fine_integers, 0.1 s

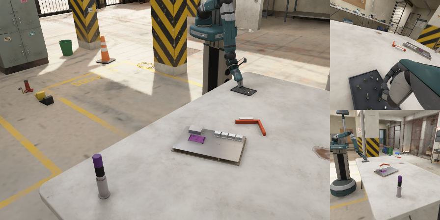R 176 572 29, -27 23 -94, 64 77 0, 0, tips 17 39 106, 19 53 107, 7 43 70. Base. Camera 1477 1783 815, -44 -76 -48, -85 52 -4
17609,57244,2913,-9497,-26292,-1732,0,1723,3856,10620,1900,5289,10747,666,4333,6979,0,0,0

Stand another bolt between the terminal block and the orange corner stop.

18169,57127,2702,-9599,-26261,-1741,100,1727,3508,10626,1822,5907,10756,664,4282,7257,0,0,0
